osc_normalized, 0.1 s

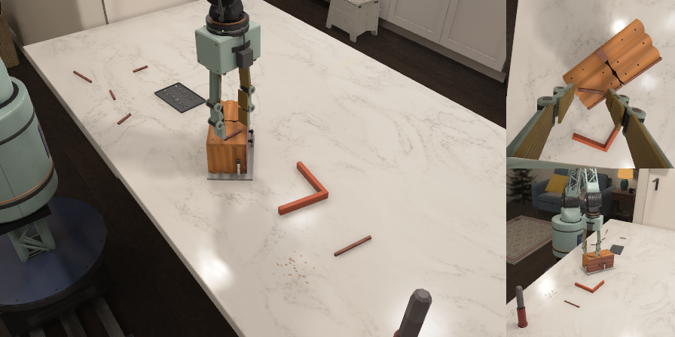R 491 -555 148, 1 0 -100, 99 14 1, 66. Base. Camera -22 -1371 822, 44 62 -65, 82 -58 0

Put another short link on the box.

[0.000, 0.000, 0.009, 0.000, 0.000, 0.000, 0.25, 0.000, 0.000, 0.000]
